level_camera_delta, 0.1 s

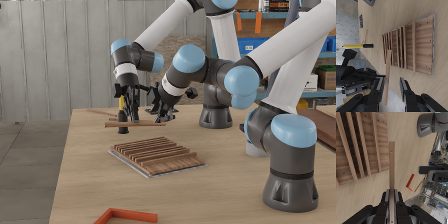R -112 367 1499, 20 74 -64, 34 -66 -67, 9. L -34 335 1427, -33 68 65, 29 73 -62, 34. Camera 539, 0 23 97, 100 0 0

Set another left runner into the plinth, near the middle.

R513512519514499506491 L497502457501481483497
